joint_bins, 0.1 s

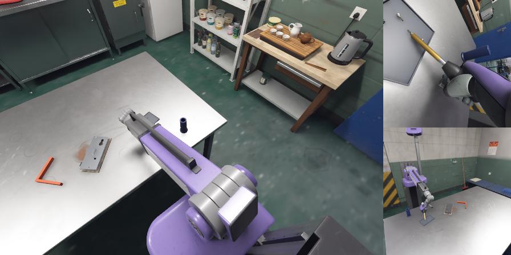R joints -4 70 130 -25 -93 98, 563 -32 9, -31 20 -93, -14 -98 -16, 0, tips 36 65 102, 19 31 74, 5 29 74, -8 26 69, -20 27 70. Torso joints 685. Base. Head -38 55. Camera 13 127 894, 45 -35 -82, -61 -79 0

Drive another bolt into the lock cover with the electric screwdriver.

129 128 125 125 131 121 0 128 128 128 128 128 128 128 128 128 128 128 127 128 128 128 128 128 128 128 128 128
